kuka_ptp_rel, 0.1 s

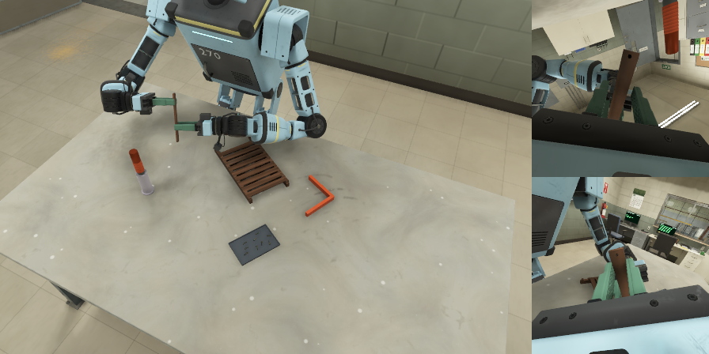R joints 61 22 -32 98 125 -79 87, 418 -20 284, -42 91 -1, 78 37 50, 20. L joints 37 31 -35 122 -103 27 112, 449 15 209, 42 -91 0, 78 37 50, 36. Torso joints 429. Base. Camera 1222 734 1118, -58 -28 -76, -44 90 0

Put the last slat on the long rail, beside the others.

R: PTP_REL {A1 0.11, A2 0.23, A3 0.23, A4 -0.27, A5 0.29, A6 -0.37, A7 -0.11}
R: GRIP(0.0)
L: PTP_REL {A1 -0.60, A2 1.14, A3 0.58, A4 0.64, A5 1.44, A6 -0.23, A7 -0.84}
L: GRIP(43.0)
